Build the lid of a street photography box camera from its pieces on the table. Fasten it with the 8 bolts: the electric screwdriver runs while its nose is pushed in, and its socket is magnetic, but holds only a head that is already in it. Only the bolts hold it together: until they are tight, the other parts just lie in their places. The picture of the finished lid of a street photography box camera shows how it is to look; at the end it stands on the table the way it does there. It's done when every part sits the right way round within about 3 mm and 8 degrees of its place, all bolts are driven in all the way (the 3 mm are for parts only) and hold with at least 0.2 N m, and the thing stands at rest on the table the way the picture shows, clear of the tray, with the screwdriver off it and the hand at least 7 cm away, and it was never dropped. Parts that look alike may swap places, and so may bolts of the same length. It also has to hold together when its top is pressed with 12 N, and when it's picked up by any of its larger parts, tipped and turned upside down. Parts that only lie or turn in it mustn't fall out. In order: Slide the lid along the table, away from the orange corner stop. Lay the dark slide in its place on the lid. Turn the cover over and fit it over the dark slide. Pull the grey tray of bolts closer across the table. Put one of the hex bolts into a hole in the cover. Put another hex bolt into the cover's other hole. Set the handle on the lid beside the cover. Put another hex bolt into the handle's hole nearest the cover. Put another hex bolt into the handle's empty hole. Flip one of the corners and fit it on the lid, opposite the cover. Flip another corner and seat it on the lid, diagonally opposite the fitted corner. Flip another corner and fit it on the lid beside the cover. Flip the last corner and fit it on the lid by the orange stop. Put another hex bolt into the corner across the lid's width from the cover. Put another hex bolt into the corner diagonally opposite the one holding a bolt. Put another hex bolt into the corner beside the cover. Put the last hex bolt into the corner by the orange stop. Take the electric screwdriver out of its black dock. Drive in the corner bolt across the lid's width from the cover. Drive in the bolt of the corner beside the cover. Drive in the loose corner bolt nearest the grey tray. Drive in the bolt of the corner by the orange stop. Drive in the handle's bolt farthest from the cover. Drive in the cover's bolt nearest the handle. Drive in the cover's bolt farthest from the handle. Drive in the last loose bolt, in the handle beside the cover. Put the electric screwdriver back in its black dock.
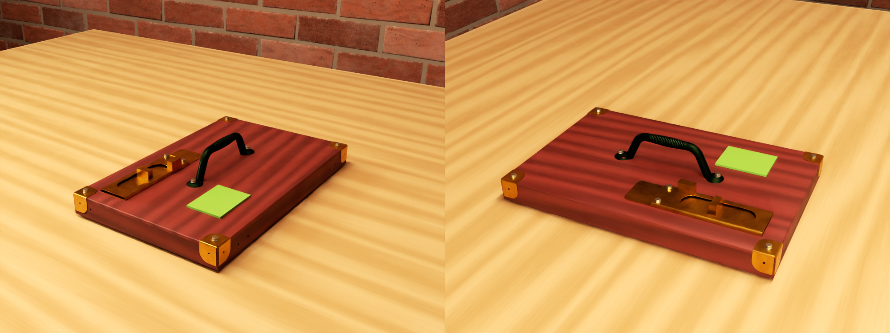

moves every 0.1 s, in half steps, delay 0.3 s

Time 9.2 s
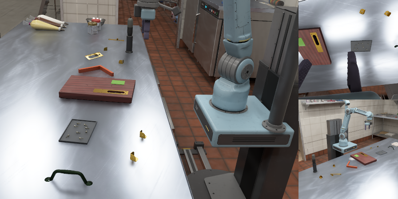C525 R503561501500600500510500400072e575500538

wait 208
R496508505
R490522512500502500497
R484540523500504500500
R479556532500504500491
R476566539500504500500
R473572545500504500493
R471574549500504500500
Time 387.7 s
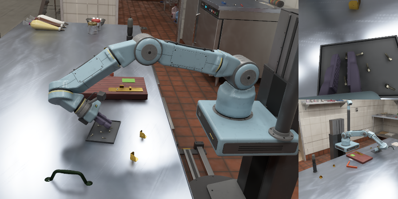C525 R476640490582558498498500400015e503574513

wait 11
R500502500
hold
R502504501
R502504501
R500504500
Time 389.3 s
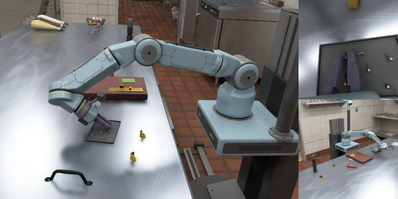C525 R476641490582558498498500400011e503575513

R500500500
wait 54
R498500499
R496500499500500500489
hold
hold
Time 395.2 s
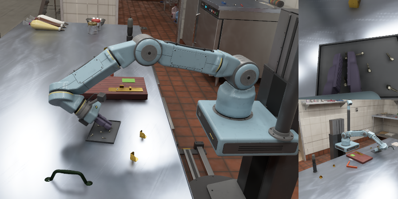C525 R476641490582558498498500400011e503575513

hold
hold
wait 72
R500488500
R500472500
R499454502500504503500
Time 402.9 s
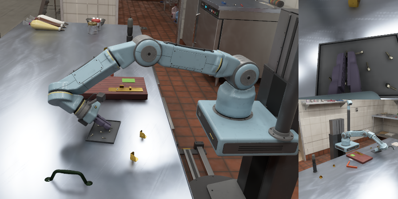C525 R476641490582558498498500400005e503575513

R500438503501510506500
R501422511501518511500
R501416521500526516500
R500422528503530518500
R500432531505532519500
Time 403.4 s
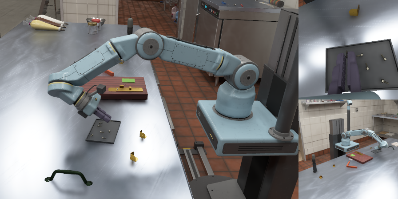C525 R476632490580559496494500400005e505567515

R498442534506532518500
R497450539506532518500
R498458540506532518500
R500460541509532518500
R500464541512532517500
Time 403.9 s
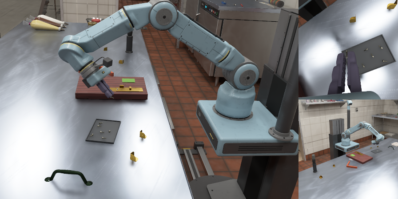C525 R476612498565572477467500406005e516542521

R498470540512532517500
R497472542513532516500
R497476542514530514500
R497480542514530514500
R497482544514532514500
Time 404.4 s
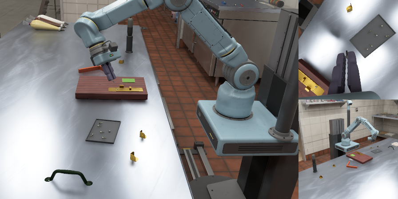C525 R476602509543584467439500421005e528526525

R497484544516532513500
R499486543517532511500
R499490543518532510500
R500494544518532510500
R500496544516532508500
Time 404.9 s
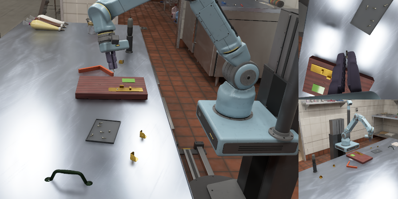C525 R475596521522593469418500442005e538518526

R500496544518532507500e517490485
R499500543519532505500
R500504541520532504500
R500506544520532504500
R500510541520532504500
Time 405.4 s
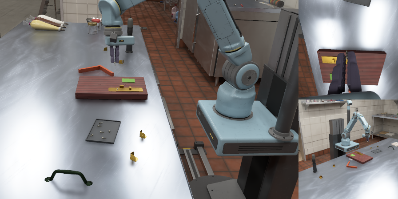C525 R475594533506598481405500470005e545513525

R500512541520532501500
R499516543521532499500
R499520543520532498500
R498524537520532498500
R497528539521532496500
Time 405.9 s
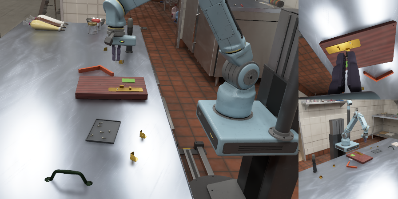C525 R475596544500600499400500501005e546514520

R497532539519532495500
R498540537518532494500
R499546536519532492500
R499554533518532491500
R500564531518532491500
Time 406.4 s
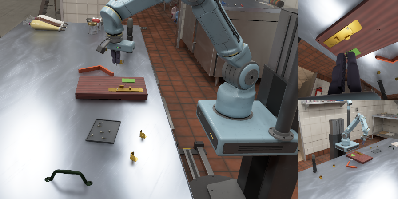C525 R474603556506598517405500531005e538520514

R501574524515528491500
R500580516512524492500
R501570508508516494500
R502550504504506498500
R502526501
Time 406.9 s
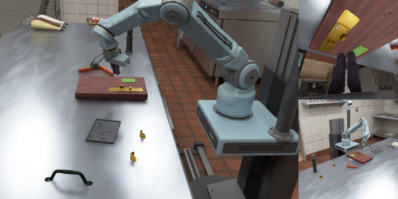C525 R474619564521594529418500558005e524536508

hold
hold
hold
hold
hold
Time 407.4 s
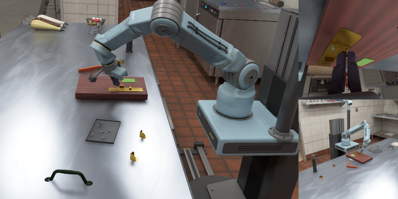C525 R475631565525592531423500564005e519545506

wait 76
R500502500
R498502499502500501500
R498504499
hold
R500504500
R500504500
R500506500
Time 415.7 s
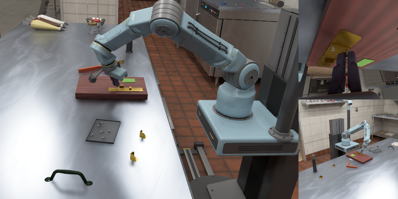C525 R474632565525592531423499564005e519545506

hold
R500500500
hold
hold
hold
hold
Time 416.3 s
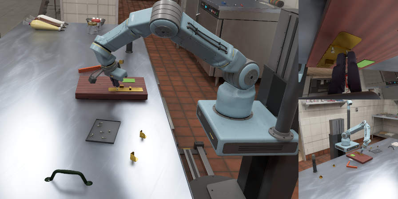C525 R474632565525592531423499564005e518546506

hold
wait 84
R499502502
hold
R499502502
R500502503
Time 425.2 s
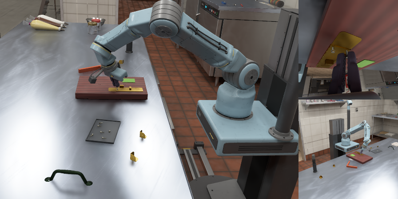C525 R474632565525592531423499564005e518546506

R502502501
hold
R501502498
R498500499
R497500500
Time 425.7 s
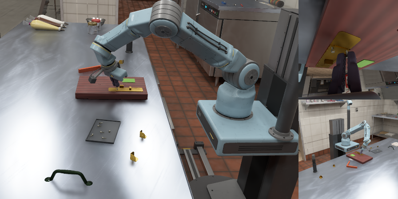C525 R474632566525592531423499564005e518546506

hold
hold
hold
hold
hold
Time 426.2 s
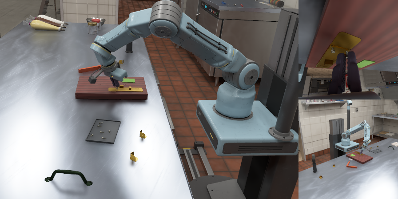C525 R474632565525592531423499564005e518546506

hold
hold
hold
hold
hold
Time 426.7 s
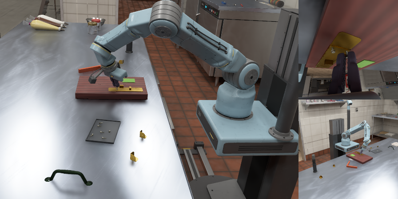C525 R474632565525592531423499564005e518546506

hold
R500502500
hold
R500502500
R500504500
hold
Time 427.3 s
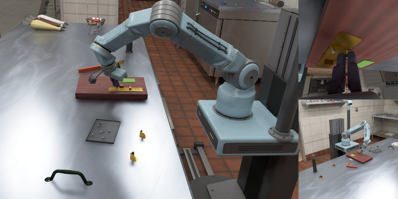C525 R474633565525592531423499564005e518546506

R500504500
hold
R500504500
R500504500
R500500500
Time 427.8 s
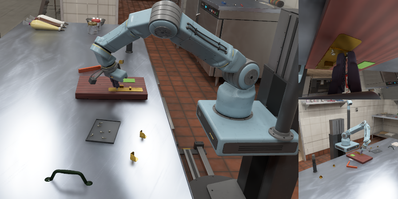C525 R474633565525592531423499564005e518546506

hold
hold
hold
hold
hold
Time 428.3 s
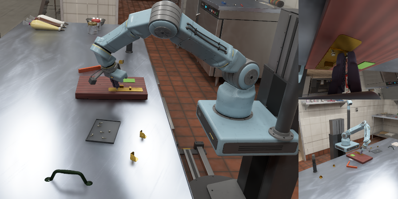C525 R474634565525592531423499564005e518546506

hold
hold
hold
hold
hold
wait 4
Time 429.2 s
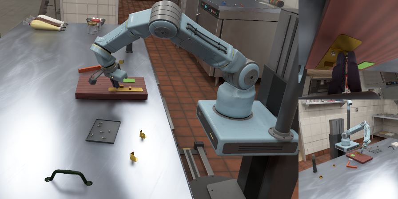C525 R474634565525592531423499564005e518546506

hold
hold
hold
hold
hold
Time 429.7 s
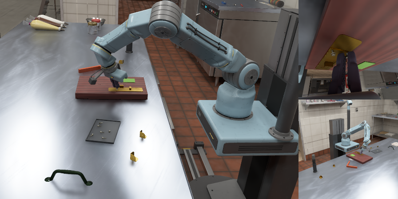C525 R474634565525592531423499564005e518546506

hold
hold
hold
hold
hold
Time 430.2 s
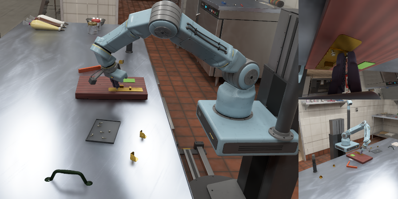C525 R474634565525592531423499564005e518546506

hold
hold
hold
hold
hold
hold
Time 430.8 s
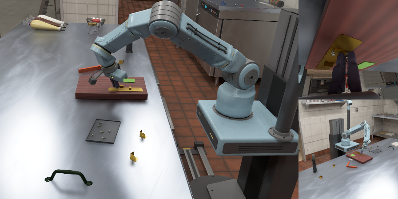C525 R474634565525592531423499564005e518546506

hold
hold
hold
hold
hold
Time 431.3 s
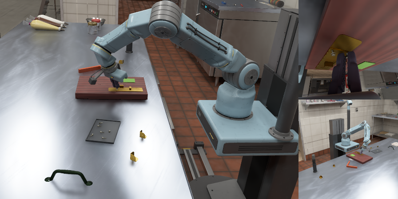C525 R474634565525592531423499564005e518546506

hold
hold
hold
hold
hold
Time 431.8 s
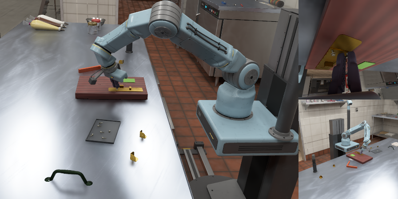C525 R474634565525592531423499564005e518546506

hold
hold
hold
hold
hold
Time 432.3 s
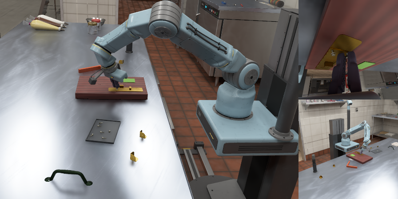C525 R474634565525592531423499564005e518546506

hold
hold
hold
hold
hold
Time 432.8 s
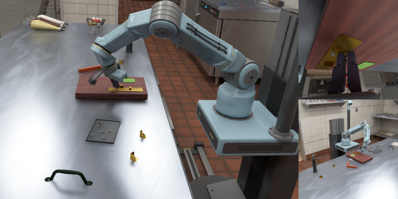C525 R474634565525592531423499564005e518546506

hold
hold
hold
hold
hold
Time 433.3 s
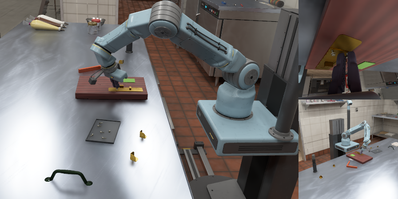C525 R474634565525592531423499564005e518546506

hold
hold
hold
hold
hold
hold
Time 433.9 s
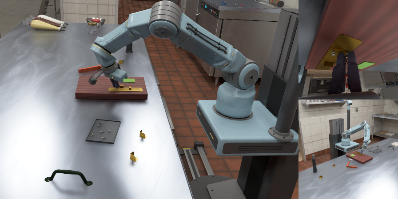C525 R474634565525592531423499564005e518546506

hold
hold
hold
hold
hold
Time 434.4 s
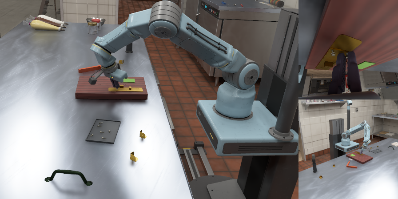C525 R474634565525592531423499564005e518546506

hold
hold
hold
hold
hold
hold
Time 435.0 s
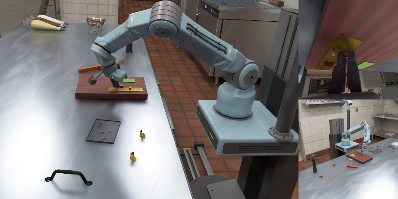C525 R474634565525592531423499564005e518546506

R500500500500500500514
R500500500500500500506
hold
R497500500
R497498500
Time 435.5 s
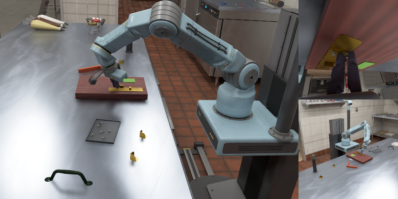C525 R474634565525592531423499564013e518546506

R499496502
R500492503
R499490502
R499488502
R499492502
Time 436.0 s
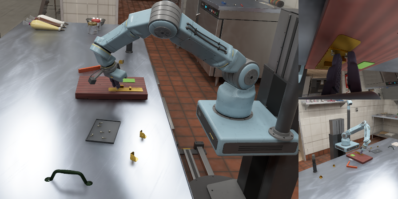C525 R474633566525592531423499564012e518546506

hold
R500500500
hold
hold
hold
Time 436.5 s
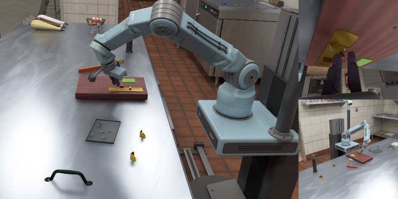C525 R474631566525592531423499564012e518545507

hold
hold
hold
hold
hold
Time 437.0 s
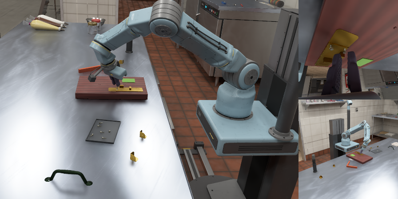C525 R474631566525592531423499564012e518545507

hold
hold
hold
hold
hold
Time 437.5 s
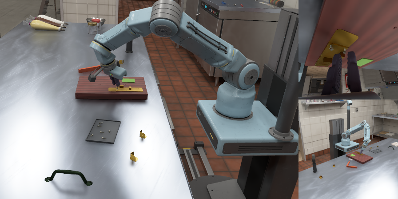C525 R474631566525592531423499564012e518545507

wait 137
R500494500
R500480500
R498466499499496502500
R498460493495486503500
R497460485492478506500
R496464476489472507500
R495468468489468507500
R493472464488468506500
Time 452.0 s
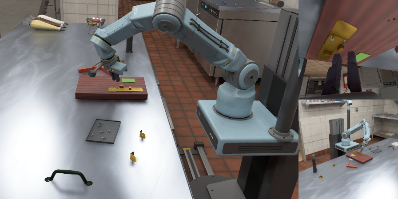C525 R473625565522593531420499560012e521540507

R492476460488468506505
R492478460486468504500
R493478455486468504503
R493478458487470503500
R493478455486468501500
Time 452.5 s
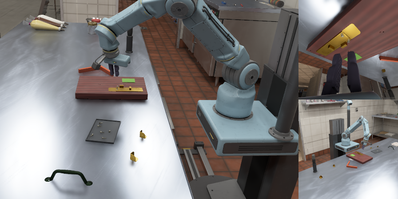C525 R472616557508597525406499534012e531529509

R493478455486468501500
R491482454487468500503
R489484453486468499500
R489484453486468499504
R492484452486468499500
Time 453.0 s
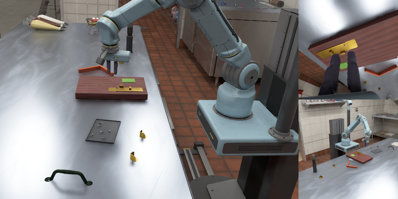C525 R470610545499599513400499505015e538521513

R492486452487468497500
R493488458488472496500
R494490467490478497500
R495494475493484497500
R497496485496490499505
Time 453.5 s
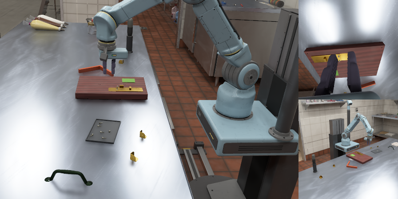C525 R467606531499600500403499474020e539519517

hold
R501500498500498500500
R500500500500500500497
hold
R500500500500500500500
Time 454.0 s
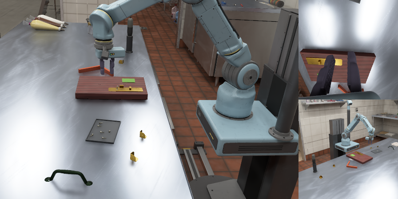C525 R466604526501600495408499461024e539519518

hold
hold
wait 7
B500502500
B500510500
B501522500
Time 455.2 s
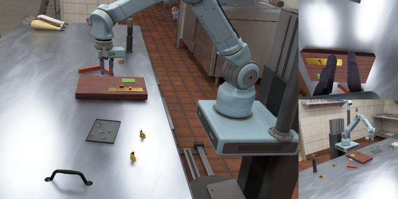C525 R466604525502600495408499461021e538519518

B501536500
B500546499
B501554499
B501559500
B500560500
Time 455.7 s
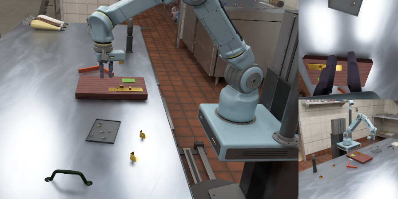C525 R467604514502600495408499461021e539519509

B501558499
B501552499
B500545500
B501534500
B501522500
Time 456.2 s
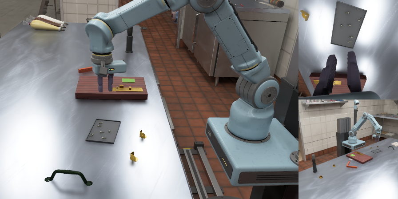C525 R470604483502600495408499461021e542519478

B500509500
R500498503
hold
hold
hold
